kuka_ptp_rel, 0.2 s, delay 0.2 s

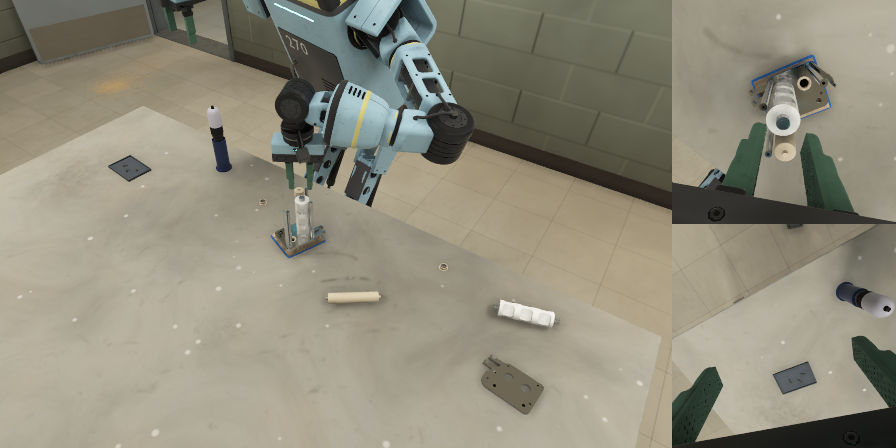R joints 1 138 34 127 -50 68 -128, 358 -243 361, 0 0 -100, 0 100 0, 110. L joints 69 66 -48 126 -101 101 100, 385 325 186, 0 0 -100, 74 -67 0, 31. Torso joints 451. Base. Camera 879 1043 853, -47 -57 -67, -77 64 0

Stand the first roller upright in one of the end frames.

L: PTP_REL {A1 -0.90, A2 0.23, A3 -1.25, A4 -0.14, A5 -1.33, A6 -1.69, A7 -0.19}
L: GRIP(21.8)
